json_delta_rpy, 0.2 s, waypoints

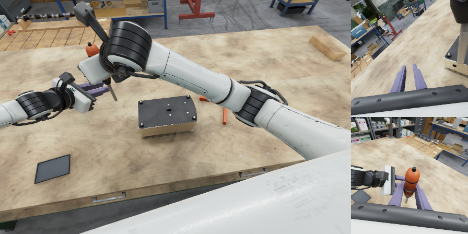R 568 87 1054, 69 39 -61, 49 -87 0, 32. L 670 128 907, 70 -50 -51, -70 -64 -32, 22. Base. Head -16 55. Camera 140 -19 1356, 56 -16 -82, -28 -96 0

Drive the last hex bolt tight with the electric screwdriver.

{"right": {"position": {"x": -31.2, "y": -13.7, "z": -12.1}, "rotation": {"roll": 0.5, "pitch": -0.1, "yaw": -2.0}, "grip": 0.00}, "left": {"position": {"x": -0.3, "y": -0.7, "z": 0.2}}, "base": {"forward": 0.1, "left": -0.1, "turn_left": 0.0}, "head": {"pan": 0.1, "tilt": 0.0}}
